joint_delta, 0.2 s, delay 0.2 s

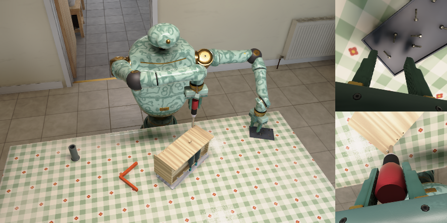R joints 119 -7 -86 81 -110 115 51, 396 114 334, 0 0 -100, 1 -100 0, 36. L joints 62 94 -85 103 -115 69 102, 333 539 43, 0 0 -100, 94 34 0, 43. Torso joints 289. Base. Camera 1487 -243 1318, -73 14 -67, 18 98 1

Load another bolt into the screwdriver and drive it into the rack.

R495498497499499497501464 L500500500499500501499500 B500500500
